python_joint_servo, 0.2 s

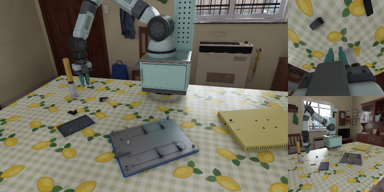R joints 98 52 33 114 -55 32 -79, 133 -447 853, 0 0 -100, 80 -60 0, 20. Camera 1001 154 1282, -85 -25 -46, -26 96 -4
arm.servo_j([1.718, 0.908, 0.580, 1.984, -0.965, 0.553, -1.374])
arm.gripper.move(0.020)

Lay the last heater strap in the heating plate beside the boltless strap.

arm.servo_j([1.857, 0.957, 0.610, 1.955, -1.028, 0.580, -1.647])
